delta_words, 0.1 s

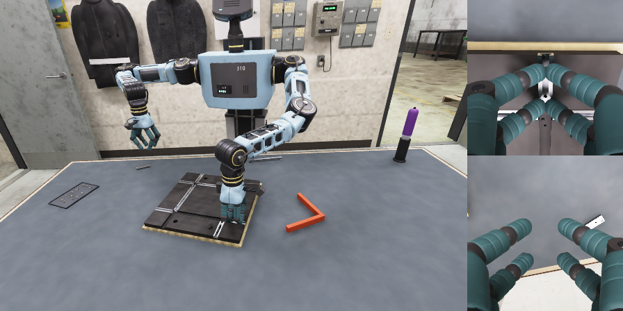R -371 405 908, 1 100 0, -97 1 26, 22, tips 19 -19 131, 19 19 131, -19 19 131, -19 -19 131. L -22 514 575, 0 100 -1, -28 -1 -96, 0, tips 19 7 129, 19 -7 129, -19 -7 128, -19 7 129. Base. Camera 548, -2 46 89, 100 5 0

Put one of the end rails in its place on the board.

R right 0 tipaway 0 open 1t500500500i500500500m500500500r500499500 L down 1 tipaway 0t500498499i500507497m500506497r500494497 B500500500
